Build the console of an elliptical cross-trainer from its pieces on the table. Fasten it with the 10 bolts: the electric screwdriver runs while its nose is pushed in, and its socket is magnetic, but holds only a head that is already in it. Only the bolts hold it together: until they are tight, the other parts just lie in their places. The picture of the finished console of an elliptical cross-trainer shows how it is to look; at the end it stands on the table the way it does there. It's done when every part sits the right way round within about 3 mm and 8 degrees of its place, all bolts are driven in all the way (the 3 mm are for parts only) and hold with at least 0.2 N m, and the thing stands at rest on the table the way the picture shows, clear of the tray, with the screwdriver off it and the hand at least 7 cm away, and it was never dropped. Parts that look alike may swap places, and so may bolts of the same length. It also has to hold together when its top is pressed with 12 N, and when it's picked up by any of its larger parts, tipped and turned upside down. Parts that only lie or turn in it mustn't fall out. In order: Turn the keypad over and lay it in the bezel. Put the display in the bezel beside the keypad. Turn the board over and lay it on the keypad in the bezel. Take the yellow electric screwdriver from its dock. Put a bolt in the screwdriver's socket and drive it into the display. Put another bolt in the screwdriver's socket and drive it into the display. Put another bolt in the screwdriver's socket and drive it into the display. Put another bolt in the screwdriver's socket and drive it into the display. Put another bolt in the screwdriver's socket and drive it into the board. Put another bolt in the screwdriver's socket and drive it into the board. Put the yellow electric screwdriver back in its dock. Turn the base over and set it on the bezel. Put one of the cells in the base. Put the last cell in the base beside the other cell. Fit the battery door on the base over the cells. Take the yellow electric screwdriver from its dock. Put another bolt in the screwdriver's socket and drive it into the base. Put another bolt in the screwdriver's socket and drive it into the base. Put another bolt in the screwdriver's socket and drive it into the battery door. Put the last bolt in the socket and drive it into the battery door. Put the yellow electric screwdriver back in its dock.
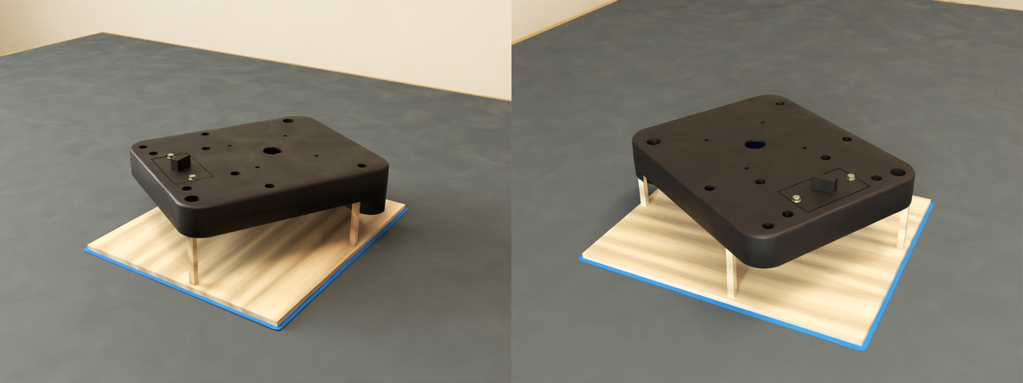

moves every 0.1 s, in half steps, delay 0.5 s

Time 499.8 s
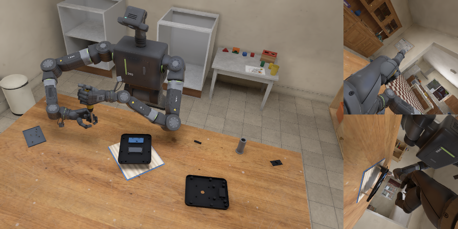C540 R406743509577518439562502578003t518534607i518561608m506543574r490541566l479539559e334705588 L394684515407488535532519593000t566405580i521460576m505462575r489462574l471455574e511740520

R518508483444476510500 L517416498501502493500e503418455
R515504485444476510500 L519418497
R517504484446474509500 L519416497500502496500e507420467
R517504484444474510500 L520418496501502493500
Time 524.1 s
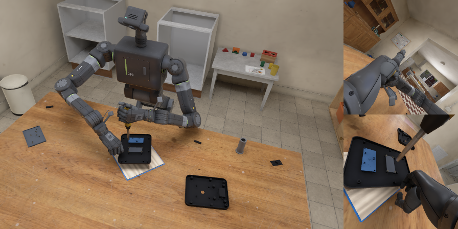C540 R439762483500600500586500449003t518534607i518561608m506543574r490541566l479539560e363712550 L445696500414489550547519586000t566405580i521461575m505463574r489462574l471455574e543752541

R388506533500530500500e440488578
R392506531500530500500
R390510532501528502500
R387510531501528502500
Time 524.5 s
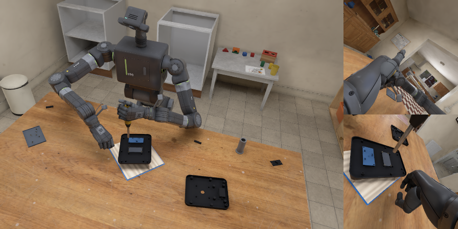C540 R422757488500600500578500437003t518534607i518561608m506543574r490541566l479539560e350709561 L445693500414489550547519586000t566405580i521461575m505463574r489462574l471455574e543752540

R386510532502530499500
R388506533500530500500
R389506535500530500500
R389506535501528502500e478476569
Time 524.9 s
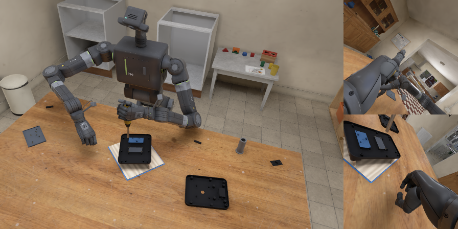C540 R401759494501600500563499422003t518534607i518561608m506543574r490541566l479539560e339707577 L445693500414489550547519586000t566405580i521461575m505463574r489462574l471455574e543752540

R390508532500528500500
R392506531500528500500
R393508533500530500500
R390508532501530502500
